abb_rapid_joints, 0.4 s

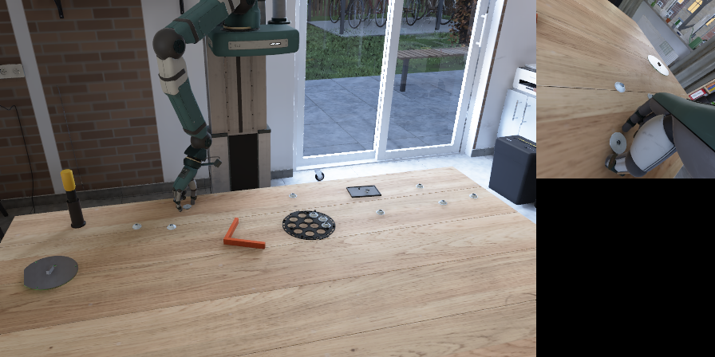R joints 52 104 98 -58 0, 276 -252 16, -2 2 -100, 61 -79 -3, 26, tips 15 18 125, 15 75 125, 6 43 74. Torso joints 961. Base. Camera 1682 -269 803, -87 20 -45, 22 97 -1
MoveAbsJ [52.1,103.5,98.5,-57.9,-0.1], vmax, fine, tool0;
g_MoveTo 26.1;
Set_thumb [15.2,18.3,124.6];
Set_index [15.0,75.4,125.4];
Set_middle [6.2,43.4,73.9];
Set_torso [961.4];
Set_base [0.0,0.0,0.0];

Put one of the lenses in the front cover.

MoveAbsJ [52.0,103.6,98.3,-57.5,0.0], vmax, fine, tool0;
g_MoveTo 0.0;
Set_thumb [15.2,33.6,124.7];
Set_index [15.9,61.7,125.7];
Set_middle [6.2,43.5,74.2];
